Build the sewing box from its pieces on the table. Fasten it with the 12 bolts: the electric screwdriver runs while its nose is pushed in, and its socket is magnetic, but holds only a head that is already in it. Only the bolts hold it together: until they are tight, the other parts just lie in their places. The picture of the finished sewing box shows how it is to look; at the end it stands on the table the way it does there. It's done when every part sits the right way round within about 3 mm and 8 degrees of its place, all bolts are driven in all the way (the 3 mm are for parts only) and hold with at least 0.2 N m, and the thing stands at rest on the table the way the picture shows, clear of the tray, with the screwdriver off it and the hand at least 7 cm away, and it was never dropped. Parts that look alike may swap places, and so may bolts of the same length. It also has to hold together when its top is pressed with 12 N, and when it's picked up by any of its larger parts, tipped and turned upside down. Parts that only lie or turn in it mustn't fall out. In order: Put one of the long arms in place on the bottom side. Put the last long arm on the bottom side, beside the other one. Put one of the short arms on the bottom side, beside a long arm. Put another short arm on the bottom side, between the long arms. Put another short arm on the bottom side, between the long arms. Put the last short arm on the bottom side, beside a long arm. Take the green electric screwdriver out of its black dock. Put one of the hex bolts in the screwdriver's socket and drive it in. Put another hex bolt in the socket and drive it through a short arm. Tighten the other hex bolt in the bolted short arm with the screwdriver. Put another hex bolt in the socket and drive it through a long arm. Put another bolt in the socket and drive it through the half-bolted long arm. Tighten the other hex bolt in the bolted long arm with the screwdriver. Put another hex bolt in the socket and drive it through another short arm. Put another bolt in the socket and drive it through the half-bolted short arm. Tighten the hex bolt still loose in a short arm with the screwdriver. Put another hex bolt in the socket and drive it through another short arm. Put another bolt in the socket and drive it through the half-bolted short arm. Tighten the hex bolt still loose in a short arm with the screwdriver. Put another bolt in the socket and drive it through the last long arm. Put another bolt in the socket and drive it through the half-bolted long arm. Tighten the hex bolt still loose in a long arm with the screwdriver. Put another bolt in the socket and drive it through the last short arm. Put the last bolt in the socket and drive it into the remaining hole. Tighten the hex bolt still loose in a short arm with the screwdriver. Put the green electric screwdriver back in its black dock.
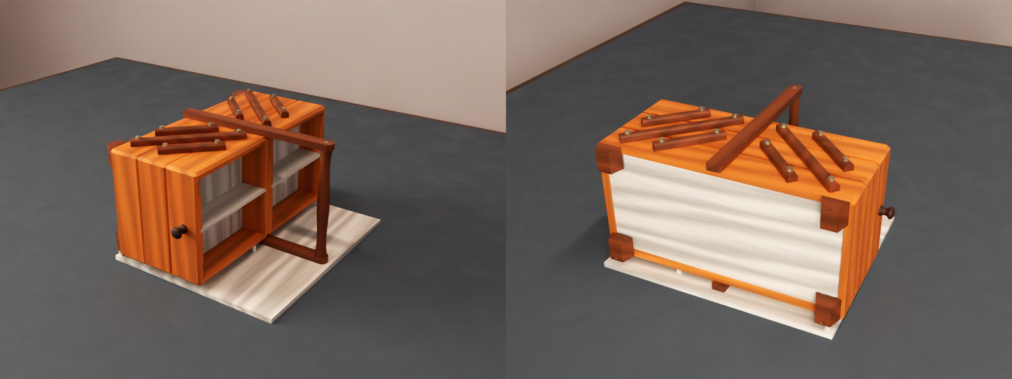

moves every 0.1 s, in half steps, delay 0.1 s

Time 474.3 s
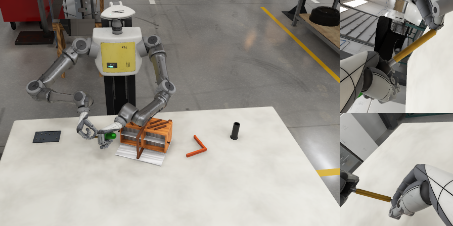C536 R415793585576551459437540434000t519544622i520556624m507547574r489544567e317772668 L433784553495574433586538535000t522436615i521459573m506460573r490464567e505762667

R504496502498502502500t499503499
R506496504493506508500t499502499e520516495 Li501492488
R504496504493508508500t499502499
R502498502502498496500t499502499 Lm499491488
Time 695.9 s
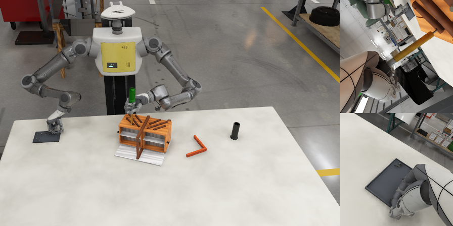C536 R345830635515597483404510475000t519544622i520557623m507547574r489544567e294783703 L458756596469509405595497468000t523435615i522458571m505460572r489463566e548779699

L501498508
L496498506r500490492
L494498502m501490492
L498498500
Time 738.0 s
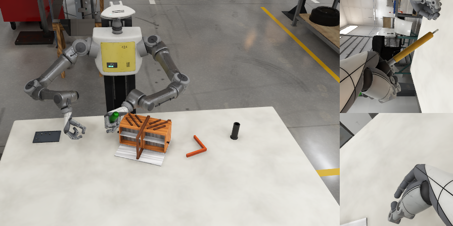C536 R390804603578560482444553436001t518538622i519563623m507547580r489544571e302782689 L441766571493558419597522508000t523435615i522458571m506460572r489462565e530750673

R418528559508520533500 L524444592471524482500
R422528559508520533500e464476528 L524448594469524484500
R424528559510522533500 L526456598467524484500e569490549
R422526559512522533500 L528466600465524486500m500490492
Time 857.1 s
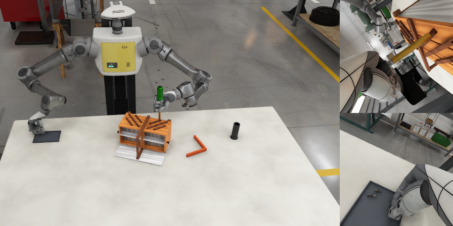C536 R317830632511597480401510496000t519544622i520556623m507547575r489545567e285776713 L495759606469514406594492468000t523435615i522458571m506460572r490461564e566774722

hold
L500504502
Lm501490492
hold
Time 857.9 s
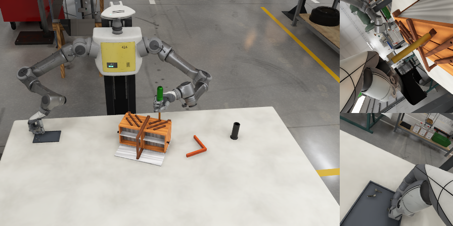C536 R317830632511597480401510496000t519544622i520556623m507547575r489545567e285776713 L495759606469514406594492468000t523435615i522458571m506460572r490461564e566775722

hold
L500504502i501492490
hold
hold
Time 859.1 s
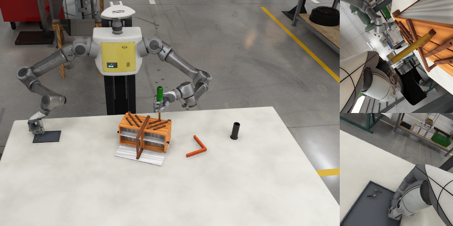C536 R317830632511597480401510496000t519544622i520556623m507547575r489545567e285776713 L495760606469514406594493468000t523435615i522458571m505460572r489461564e566775722

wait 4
Lm501490492
hold
Li501492491
hold
L500502502
L500500502
L500494502
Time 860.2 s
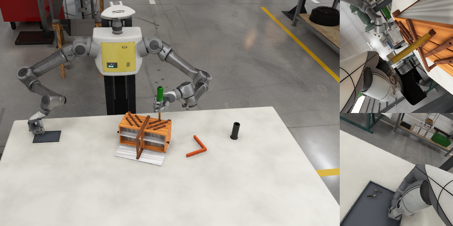C536 R317830632511597480401510496000t519544622i520556623m507547575r489545567e285776713 L495760606469514406594492468000t523435615i522458571m506460572r490461564e566775722

L500488502
L500482502
L500476502
L492474499
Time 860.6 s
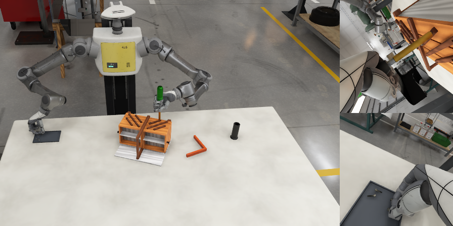C536 R318830632510598480401510496000t519544622i520556623m507547575r489545567e285776713 L495757606469513406595492468000t523435615i522458571m506460572r490461564e566774721

L475484490m499490492
L459490479
L450494473i501493490
L451498477
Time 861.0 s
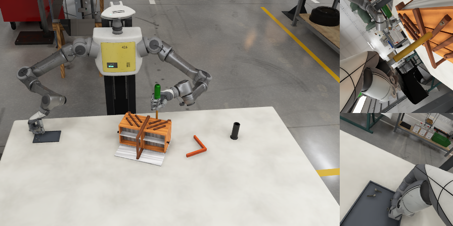C536 R317830632510597480401510496000t519544622i520556623m507547575r489545567e285776713 L487755601469512406595492468000t523435615i522458571m506460572r490461564e563772714

L467504486
L486508495
L498506502
L500506504m500490492
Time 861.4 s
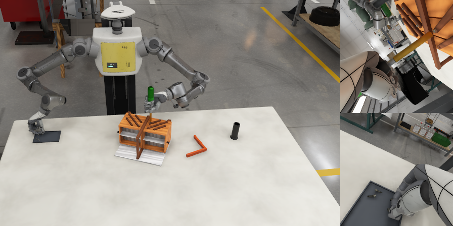C536 R317830632510597480401510496000t519544622i520556623m507547575r489545567e285776713 L483756599469512406595492468000t523435615i522458571m506460572r490461564e561773711

L500504502
L500504500
L502504500
L502504502
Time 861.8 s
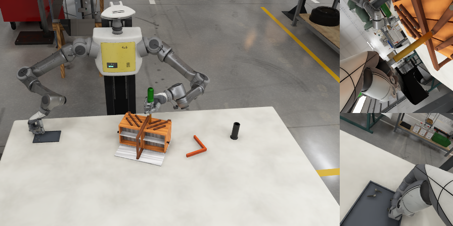C536 R317830632511597480401510496000t519544622i520556623m507547575r489545567e285776713 L483757598469512406595493468000t523435615i522458571m506460572r490461564e561773711

L502504504
L500504504
Lr499492494
L498504502
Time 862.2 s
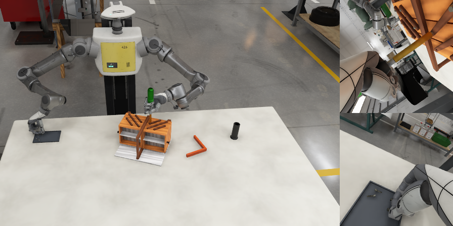C536 R317830632511597480401510496000t519544622i520556623m507547575r489545567e285776713 L483758599469513406595492468000t523435615i522458571m506460572r490461564e561773711

hold
L500504502
L502504502
hold
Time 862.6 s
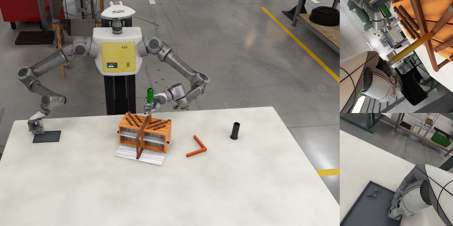C536 R317830632511597480401510496000t519544622i520556623m507547575r489545567e285776713 L482758599469513406594492468000t523435615i522458571m506460572r489461564e561773711

L502506502
hold
L500504502
L500506502
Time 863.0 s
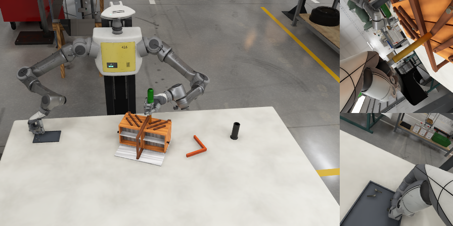C536 R317830632511597480401510496000t519544622i520556623m507547575r489545567e285776713 L483759598469513406595493468000t523435615i522458571m506460572r489461564e561774711

hold
hold
hold
L500506502m501490492
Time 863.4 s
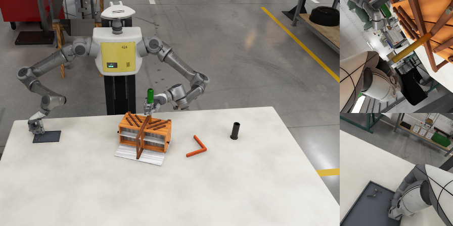C536 R317830632511597480401510496000t519544622i520556623m507547575r489545567e285776713 L482759598469513406595492468000t523435615i522458571m506460572r489461564e561774711

hold
hold
hold
hold
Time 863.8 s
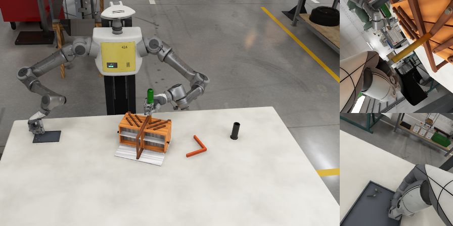C536 R317830632511597480401510496000t519544622i520556623m507547575r489545567e285776713 L482759598469514406594492468000t523435615i522458571m506460572r489461564e561774711

Lm500490492
hold
hold
hold
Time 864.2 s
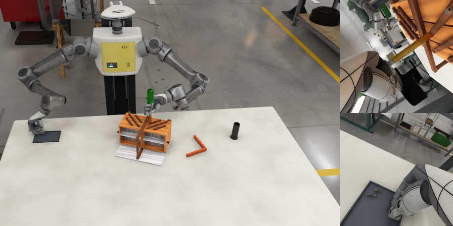C536 R317830632511597480401510496000t519544622i520556623m507547575r489545567e285776713 L482759598469514406594492468000t523435615i522458571m506460572r489461564e561774711

hold
L502506502i500492490
hold
hold
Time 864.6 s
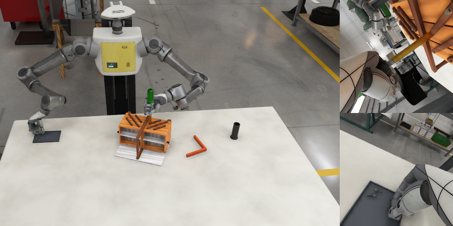C536 R317830632511597480401510496000t519544622i520556623m507547575r489545567e285776713 L483759598470514406595492468000t523435615i522458571m506460572r489461564e561774711

hold
L500506502
Lm499490493
hold
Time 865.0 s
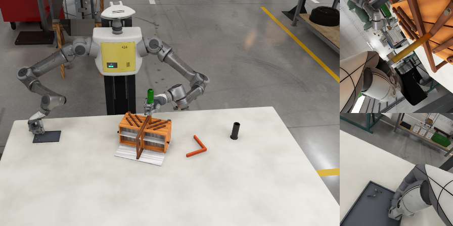C536 R317830632511597480401510496000t519544622i520556623m507547575r489545567e285776713 L483760598469514406595493468000t523435615i521458571m506460572r489461564e560774711

hold
hold
hold
hold
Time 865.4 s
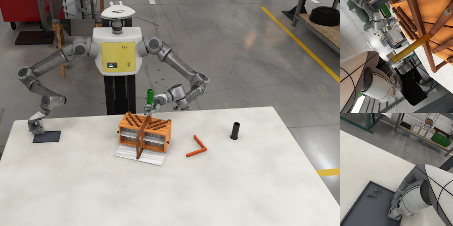C536 R317830632511597480401510496000t519544622i520556623m507547575r489545567e285776713 L482760598469514406595493468000t523435615i521458571m505460572r489461564e560774711

hold
Li501492490m501490492
R500498502
R502494500
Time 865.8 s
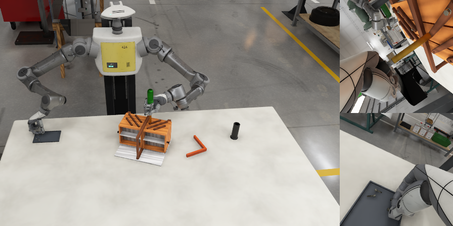C536 R317830632511597480401510496000t519544622i520556623m507547575r489545567e285776713 L482760598469514406595493468000t523435615i522458571m506460572r489461564e560774711

R508486499498500498500
R516480495496496496500t500502499 L502500502
R537472486491490491500 L502492502
R560464476487484487500 L500486502
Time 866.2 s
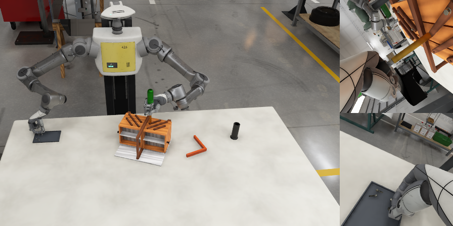C536 R322826630515596477401513492000t519544622i520556623m507547575r489545567e286776712 L483759598469514406595492468000t523435615i522458571m506460572r489461564e561773711

R574466471485480483500 L500480502
R582470469483478481500e515514479 L496472498502498502500
R582476469483478479500 L481474483512492503500
R582478465483476477500 L464478464520488505500
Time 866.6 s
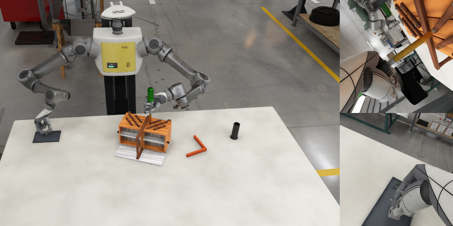C536 R338820623529591471405523477000t519544622i520556623m507547575r489545567e289780707 L482756597471515406595494470000t523435615i522458571m506460572r489461564e561769708

R583482463484476475500 L448480444528484508500r499493493
R585482461486476473500e524522475 L436482434536480508500m499490492
R587482462486476473500 L434490432537478510500
R585480463486478473500 L436500434535478512500
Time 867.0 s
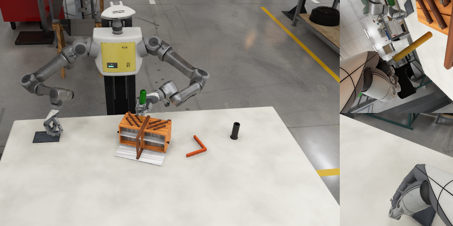C536 R361816613553579469419537455000t519544622i520556623m507547575r489545567e294785702 L469754582483536408599507484000t523435615i522458571m506460572r489461564e554751691

R582482465488478473500 L436510434535478514500
R582484465490476473500 L436516432535478516500
R584486465492476473500e534518472 L436522430533478518500
R585484463492476471500 L438526430531478518500m500490492
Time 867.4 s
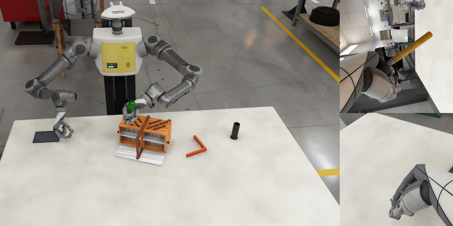C536 R379812605570567474434546441000t519544622i520556623m507547575r489545567e302790696 L458760568490554417598519501000t523435615i522458571m506460572r489461564e538741676

R585484463494476472500 L440526432529478518500r500492494
R585484463494478472500 L440524434529478520500
R581484463496480474500 L442520436527480520500
R570486469497482478500 L450518443521482517500
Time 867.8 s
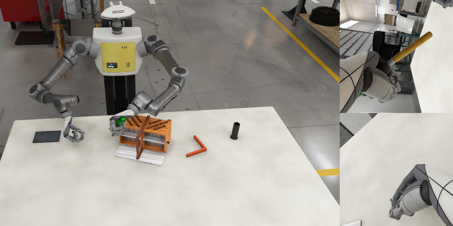C536 R401807597587548487458556429000t519544622i520556623m507547575r489545567e311793689 L443769552493572431592532524000t523435615i522458571m506460572r490461564e516740665

R549492479497488484500 L466512464513486513500
R527496492499494490500 L485504485508492507500
R512496499
hold
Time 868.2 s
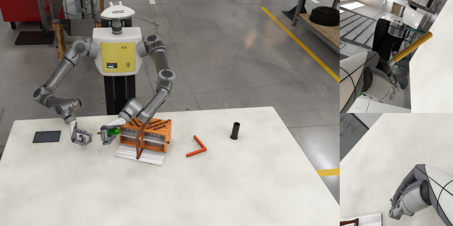C536 R409806594591540492468559426000t519544622i520556623m507547575r489545567e316794686 L439771546493577436588535532000t523435615i522458571m506460572r490461564e505741662

R502498502 L502496504i501493490r499492494
hold
hold
hold
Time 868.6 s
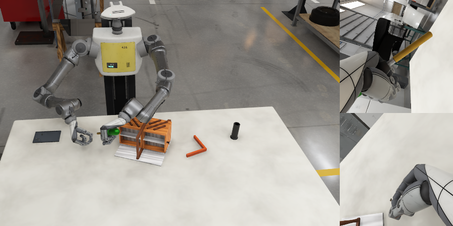C536 R409806593591540492467559426000t519544622i520556623m507547575r489545567e316795686 L438771546493577436588535532000t523435615i522458571m506460572r490461564e505742662

hold
hold
Rt500502499
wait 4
Lr498492494
hold
hold
Lm501490492
hold
hold
Lr500492493
R502496502 L502498506m500490492
R504492500 L499502510
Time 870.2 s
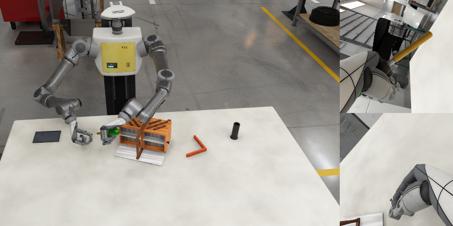C536 R409806593591540492467559426000t519544622i520556623m507547575r489545567e316795685 L439771546493576436588535532000t523435615i522458571m506460572r489461564e505742662

R508484497 L497512516i501492490
R513474491 L493524522r499492494
R515468487 L490530525
R515468485e510480469 L490530525
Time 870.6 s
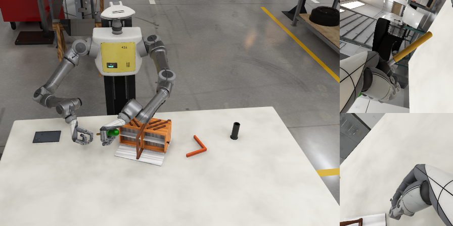C536 R411801591591540492468559426000t519544622i520556623m507547575r489545567e318793682 L437777549493576436588535532000t523435615i522458571m506460572r490461564e507743663

R515468485 L488530525m499490492
R515466485498498502500 L486530527
R513472489 L488524523i500492490
R508482495 L493512516
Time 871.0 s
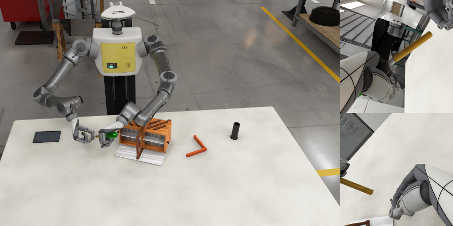C536 R414795588591541493468558426000t519544622i520556623m507547575r489545567e320789676 L434784554493576436588536532000t523435615i522458571m506460572r490461564e510745664

R506488498 L497504510
hold
hold
hold
